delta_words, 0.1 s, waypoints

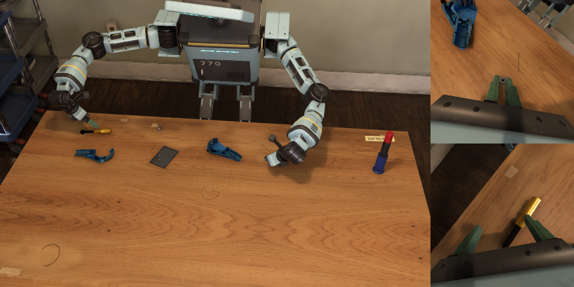R -619 1344 1580, 35 88 32, 68 -1 -74, 92. L 187 1379 1351, -37 71 59, 84 -1 54, 14. Base. Camera 2157, -2 69 72, 100 3 0

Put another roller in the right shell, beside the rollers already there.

R left 1 away 1 tipaway 0 L up 8 tipnear 2 tipright 1 close 13
